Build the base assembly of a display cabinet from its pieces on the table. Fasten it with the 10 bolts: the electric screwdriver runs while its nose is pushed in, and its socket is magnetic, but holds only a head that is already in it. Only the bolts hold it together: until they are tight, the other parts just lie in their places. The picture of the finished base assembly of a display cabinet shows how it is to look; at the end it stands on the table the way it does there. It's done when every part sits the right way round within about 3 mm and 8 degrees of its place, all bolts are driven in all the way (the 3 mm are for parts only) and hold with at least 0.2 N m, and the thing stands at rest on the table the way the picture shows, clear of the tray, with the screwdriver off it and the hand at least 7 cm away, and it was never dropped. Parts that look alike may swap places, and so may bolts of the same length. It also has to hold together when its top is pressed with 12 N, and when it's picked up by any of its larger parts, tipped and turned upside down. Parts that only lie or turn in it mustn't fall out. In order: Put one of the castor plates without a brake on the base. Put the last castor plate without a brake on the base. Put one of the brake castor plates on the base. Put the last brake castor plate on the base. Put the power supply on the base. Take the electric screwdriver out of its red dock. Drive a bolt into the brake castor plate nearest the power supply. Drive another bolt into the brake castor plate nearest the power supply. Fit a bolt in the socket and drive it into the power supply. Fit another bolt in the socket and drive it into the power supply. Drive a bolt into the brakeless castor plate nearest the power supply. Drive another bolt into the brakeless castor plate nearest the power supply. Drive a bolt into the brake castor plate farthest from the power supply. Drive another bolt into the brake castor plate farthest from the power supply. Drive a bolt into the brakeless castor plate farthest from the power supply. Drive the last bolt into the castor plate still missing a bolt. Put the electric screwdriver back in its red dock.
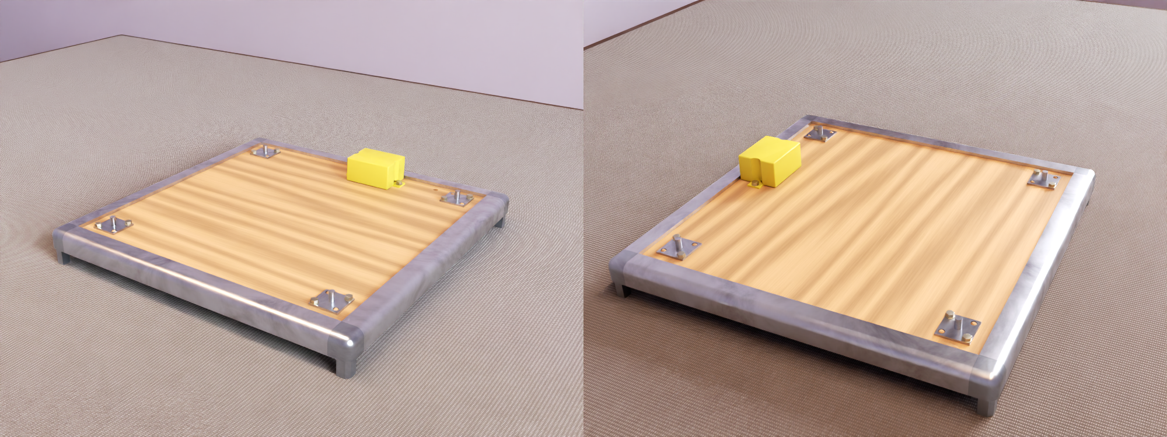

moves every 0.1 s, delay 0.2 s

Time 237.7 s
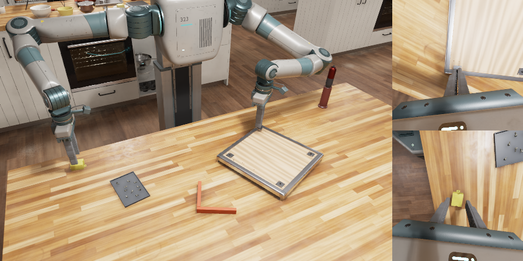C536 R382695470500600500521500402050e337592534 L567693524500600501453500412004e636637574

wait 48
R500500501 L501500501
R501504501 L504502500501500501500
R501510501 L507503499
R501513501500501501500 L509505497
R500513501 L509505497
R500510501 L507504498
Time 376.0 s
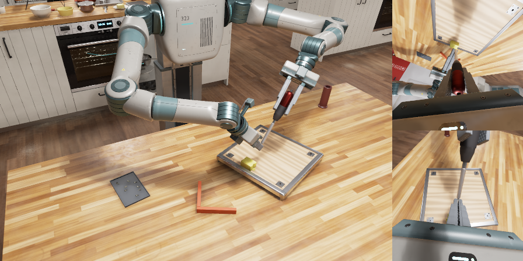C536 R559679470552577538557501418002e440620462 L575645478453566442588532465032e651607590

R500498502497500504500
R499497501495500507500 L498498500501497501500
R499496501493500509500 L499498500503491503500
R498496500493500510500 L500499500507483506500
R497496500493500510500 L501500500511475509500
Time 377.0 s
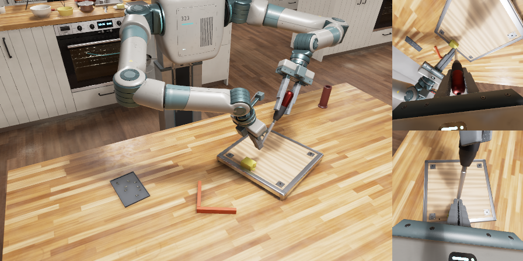C536 R559679470538588528557501418002e448611460 L576646478467572439589545505032e650607586

R499498500 L502501502518461513500
L502501503518461513500
L502501504518461513500e488494469
L501501504517463512500
L501501504516465511500
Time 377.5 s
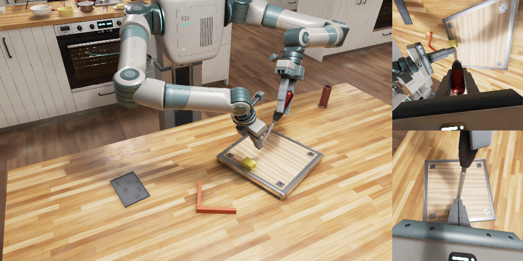C536 R559678470538588528557501418001e449610460 L578647478485583446564550559032e646606576

L500500504513472509500
L500499503508482506500
L499499502504491503500
hold
hold
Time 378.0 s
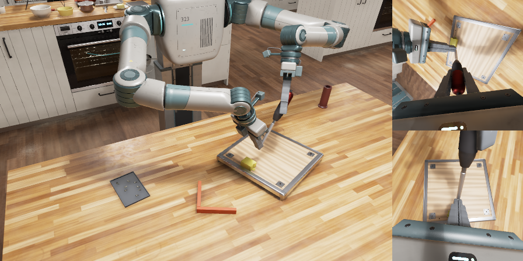C536 R559678470538588528557501418000e449610460 L578648480493590458529543586032e642604566

hold
hold
hold
hold
hold
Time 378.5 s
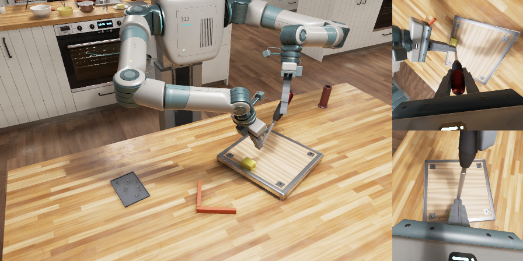C536 R559678470538588528557501418000e448610460 L578648480493591459527542587032e642604566

hold
hold
hold
hold
hold
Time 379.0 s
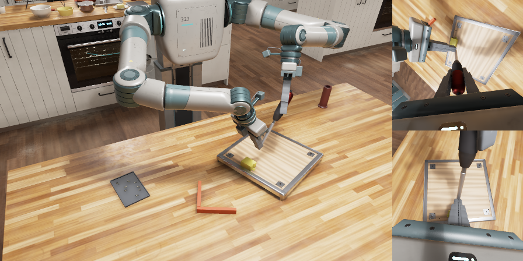C536 R559678470538588528557501418000e449610460 L578648480493591458528542587032e642604566

hold
hold
hold
hold
hold
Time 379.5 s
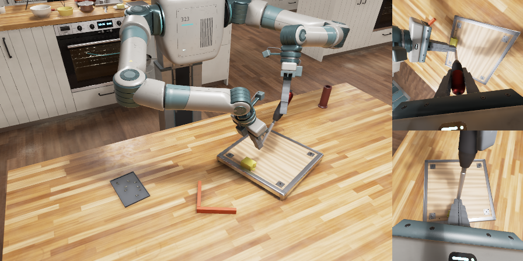C536 R559678470538588528557501418000e448610460 L578648480493591458528542587032e642604566

hold
hold
hold
hold
hold
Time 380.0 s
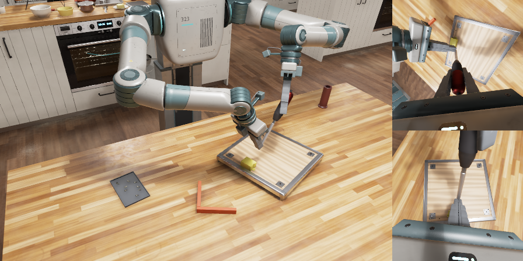C536 R559678470538588528557501418000e449610460 L578648480493591458528542586032e642604566

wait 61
R500499501500500500514
R500499501500500500508
hold
hold
R498500501
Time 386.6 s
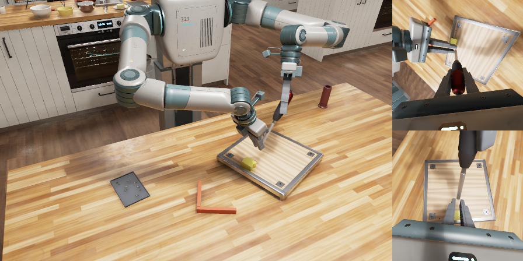C536 R559678470538588528557501418009e449610460 L578648480493591458527542587032e642604566

R494503499
R489508496
R478509491e483503500
R467507486500501500500
R456504484503509503500 L491500500500503497500
R448503484506519506500 L480502500501507492500
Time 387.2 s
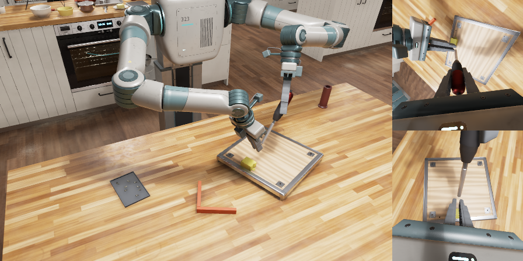C536 R557680469538588528557501418009e447611460 L578648480493591458527542586032e642604566

R445504487511531510500 L464504499502514486500
R444505489514541513500 L451506499504519481500
R445505491516547514500 L442507498505523478500
R446505493517550514500 L437509500507525477500
R446505494517551514500e455491507 L436508500508525477500
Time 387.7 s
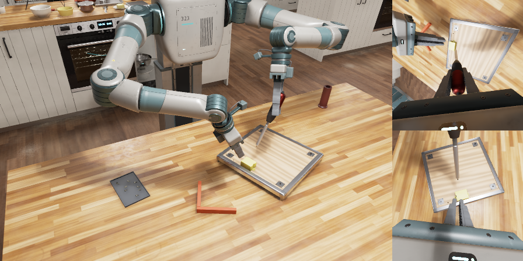C536 R538682463538589526533513406009e429610460 L570650479499592460542536583032e636602557

R445507496517551514500 L437508500509525478500
R446507496516551513500 L445508500508522481500
R446507495516552513500 L456509500507518485500
R447507494516552512500 L471512500505512490500
R447506493516552511500 L485516501
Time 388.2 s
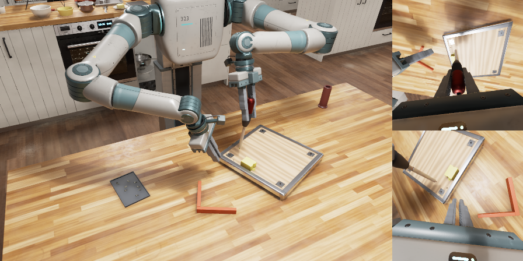C536 R517685460537591520464534413009e411607463 L546654478515594468574510566032e614596531

R447506493516552511500e459493517 L494515501
R446506493516553510500 L498512501
R446506494515553509500 L499507501
R445506495515553509500
R446506494515553508500 L500501501
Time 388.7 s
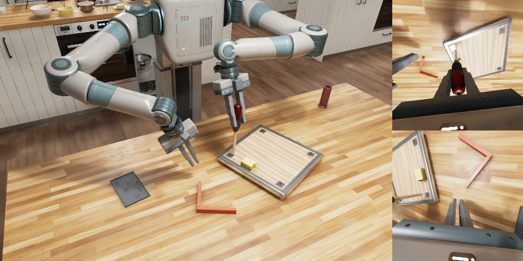C536 R496688457535592514414538467009e393604469 L539659478521593471581501558032e605597525

R446505494515553507500 L500500501
R447506494514554507500 L501501501
R447506495514554506500e465493525 L501501501
R447506496514554506500
R447506496514554505500 L500500502
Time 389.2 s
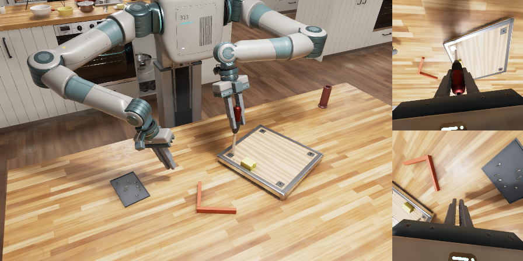C536 R475690454534594508412528539009e377603479 L539661477520593471581501558032e604598525

R447505495513554504500
R447506495513553503500
R450506495512550503500
R455508496510544502500
R466510497508534502500
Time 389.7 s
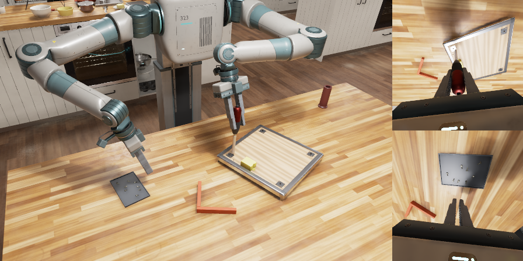C536 R456693452532595502455513588009e363600490 L539661478520593471581501558032e604598525

R477513498505523501500 L501498501
R487515499503513501500
R494516499501507500500
R497512500
hold
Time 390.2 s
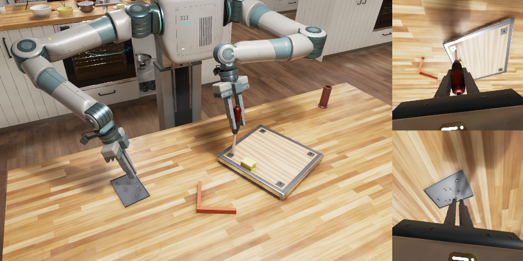C536 R441698450530595498504501600009e357600496 L539661478520593471581501558032e604598525

hold
R500500501
hold
hold
hold
hold
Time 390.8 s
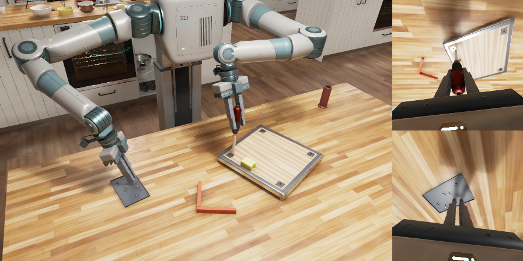C536 R440701450530595497507501600009e358601496 L539661478520593471581501558032e604598525

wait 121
R500500501500497501500 L501499501
R499502502500495501500 L502500500
R499504502500494501500 L502501500
R499505502500495501500 L502502501
L501502501
R500502502500498500500 L500502501
R500502501 L500502501
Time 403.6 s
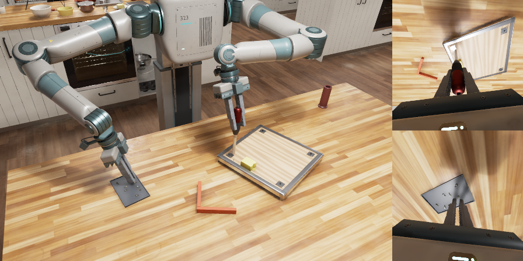C536 R440702450529596499502500600009e358601495 L539662477520593471581501558032e605599525

hold
R501502501
R501501501
hold
hold
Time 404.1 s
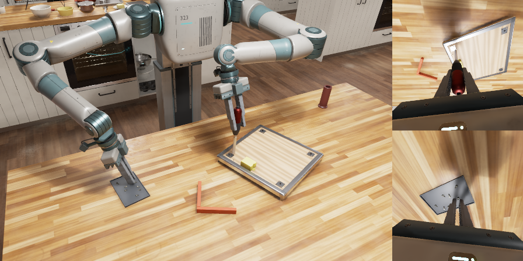C536 R440704450529596500500500600009e359602495 L539662477521593471581500558032e605599525

hold
hold
hold
R500499501500500500497
hold
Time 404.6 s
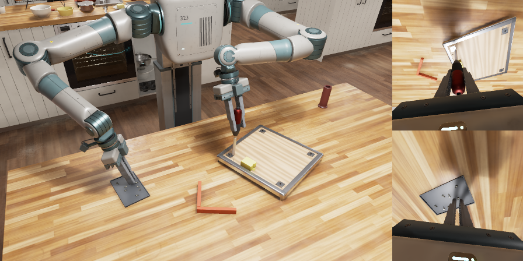C536 R440704450529596500500500600009e359602495 L539663477520594471581501558032e605599525

hold
hold
hold
hold
R501500501500500500497
hold
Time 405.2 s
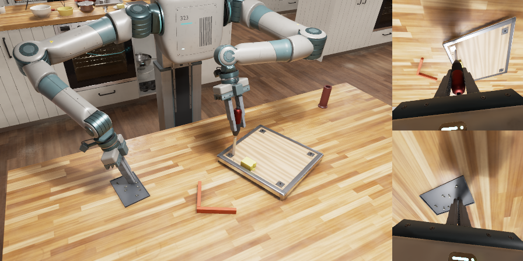C536 R440704450529596500500500600003e359602495 L539663477520594471581501558032e605599525

hold
hold
hold
hold
hold
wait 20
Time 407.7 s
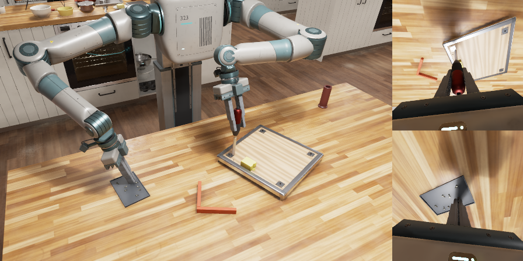C536 R440704450529596500500500600002e359602495 L539663477520593471581501558032e605599525

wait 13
R500496501 L500499501
R500490501 L500501501
R501478501500499500500 L500503501
R504467501499498500500 L500504502
R514464501498489499500e502490496 L500505502
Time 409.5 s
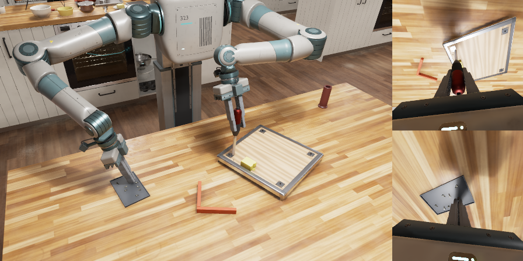C536 R440703450529596500500500600002e359602495 L539663477520594471581500558032e605599525

R529470501495476498500
R544479501492462497500 L501504501
R554488502489452495500
R560493502488448493500
R561496501487446492500e537509467
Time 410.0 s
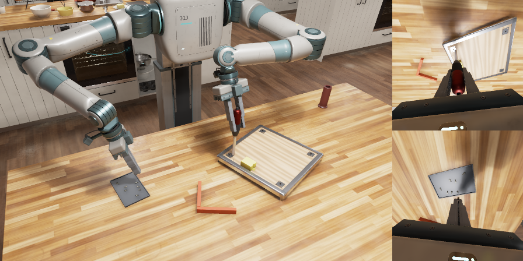C536 R448692450531595503474506596002e360599493 L539664477521593471581500558032e604600525

R561497501486446491500 L501503501
R562496501485446490500
R563496501484446489500
R564497502483446488500
R564497502483446487500e546512472 L500503501
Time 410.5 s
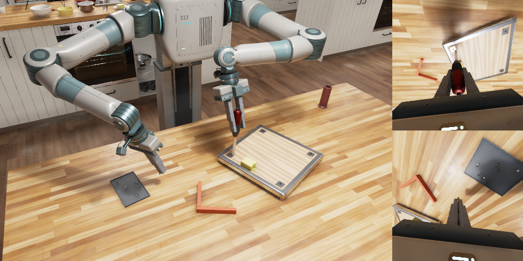C536 R472691450536593511419526553002e374602481 L539664477520594471581500558032e604600525

R565497502482447486500
R565496502482447486500 L500503501
R564495502481448485500 L501503501
R563494503481448484500
R562494503480449483500
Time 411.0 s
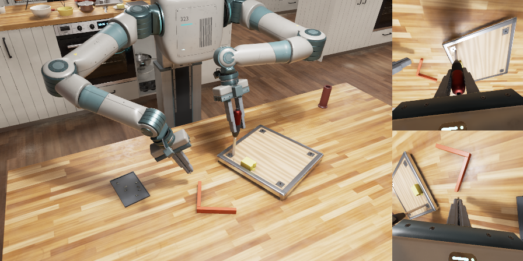C536 R496690450542589519413545481002e391607470 L539664477521594471581500558032e604600525

R563494503480449482500
R563495502479450481500
R563495502478450480500 L500503501
R562495502478451479500
R562495502477451478500e556517495
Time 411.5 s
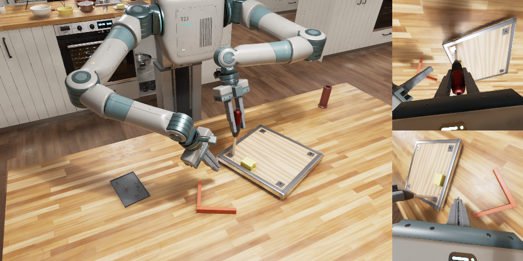C536 R521688450546585527459547422002e410614464 L539665477520594471581500558032e604601525

R563496503477452477500 L500503501
R562497503477454477500
R560497503477456477500 L501504501
R553501504481464481500 L501503501
R543505505485473486500
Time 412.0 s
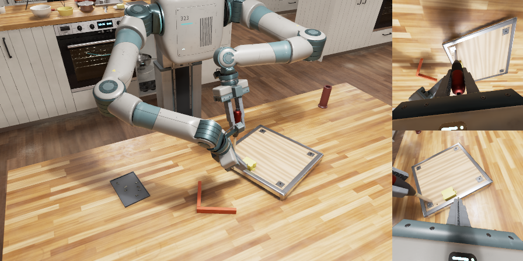C536 R545687451551579534529522407002e431621462 L539665477521594471581500558032e604600525

R533512506491484491500
R525517508
R518519508 L501503501499501500500
R511516506
R506512504 L501501501
